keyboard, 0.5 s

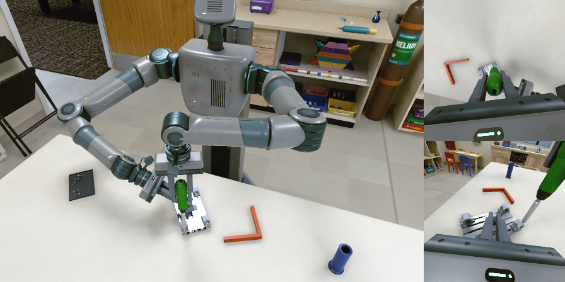R -80 828 677, 86 46 -21, -24 -1 -97, 10. L -87 689 582, -1 100 0, -100 -1 -9, 36. Base. Camera 889, 0 63 78, 100 -1 0

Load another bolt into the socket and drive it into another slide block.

L> r4 x10
